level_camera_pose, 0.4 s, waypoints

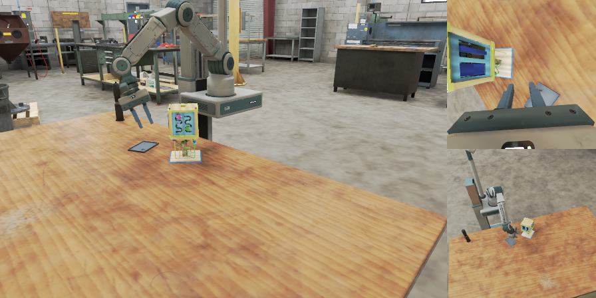R -300 346 1211, 38 91 -17, -91 34 -22, 32. Base. Camera 1231, 0 35 94, 100 0 0
R425586553538591483409534478032 B500500500

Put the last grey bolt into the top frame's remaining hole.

R419596558516599494431507428032
